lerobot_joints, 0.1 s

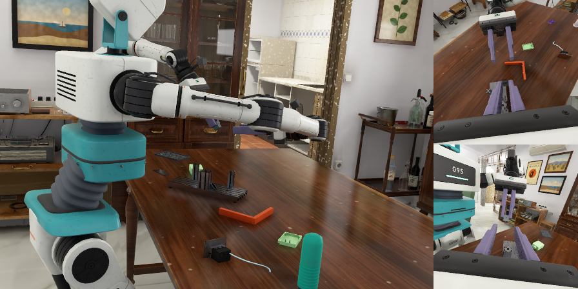R joints 84 29 -100 48 -5 99 75, 485 -79 1028, -49 86 -13, 87 50 0, 46. L joints 118 41 -105 122 -84 48 24, 436 7 1035, 31 -52 -79, -86 -50 -1, 17. Torso joints 335. Base. Camera -438 -1248 1292, 57 80 -21, 82 -57 7
{"right_j1.pos": 84.4, "right_j2.pos": 29.3, "right_j3.pos": -100.4, "right_j4.pos": 48.2, "right_j5.pos": -5.0, "right_j6.pos": 99.0, "right_j7.pos": 75.1, "right_grip.pos": 36, "left_j1.pos": 118.2, "left_j2.pos": 40.7, "left_j3.pos": -104.8, "left_j4.pos": 121.8, "left_j5.pos": -84.5, "left_j6.pos": 47.7, "left_j7.pos": 23.6, "left_grip.pos": 13, "t1.pos": 335.4, "forward.pos": 0.0, "left.pos": 0.0, "turn_left.pos": 0.0}

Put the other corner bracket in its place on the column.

{"right_j1.pos": 84.9, "right_j2.pos": 30.2, "right_j3.pos": -100.7, "right_j4.pos": 49.0, "right_j5.pos": -5.7, "right_j6.pos": 99.0, "right_j7.pos": 75.2, "right_grip.pos": 36, "left_j1.pos": 118.4, "left_j2.pos": 39.7, "left_j3.pos": -105.1, "left_j4.pos": 121.3, "left_j5.pos": -85.0, "left_j6.pos": 48.1, "left_j7.pos": 25.8, "left_grip.pos": 0, "t1.pos": 335.4, "forward.pos": 0.0, "left.pos": 0.0, "turn_left.pos": 0.0}
